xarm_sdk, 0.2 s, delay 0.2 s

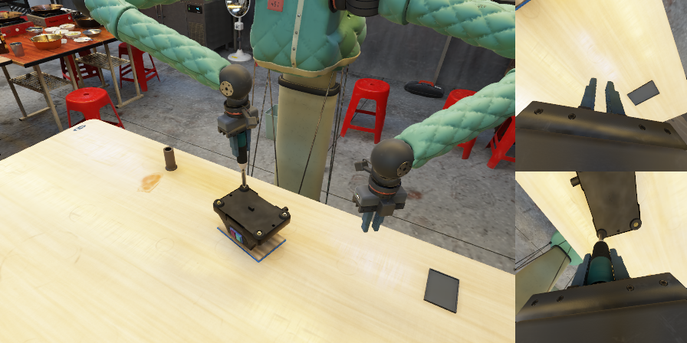R 591 92 261, -7 3 -100, 94 -32 -7, 32. L 616 496 181, 0 0 -100, -63 78 0, 18. Camera 1282 542 797, -70 -40 -60, -50 86 2
right.set_servo_cartesian([590.8, 91.8, 261.2, -175.7, -0.3, 71.1])
right.set_gripper_position(247)
left.set_servo_cartesian([616.4, 496.1, 180.8, -179.8, 0.0, -140.9])
left.set_gripper_position(136)

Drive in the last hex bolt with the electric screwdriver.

right.set_servo_cartesian([580.5, 94.7, 261.2, -178.4, -0.2, 71.0])
right.set_gripper_position(2)
left.set_servo_cartesian([616.5, 496.1, 180.8, -179.8, 0.0, -140.9])
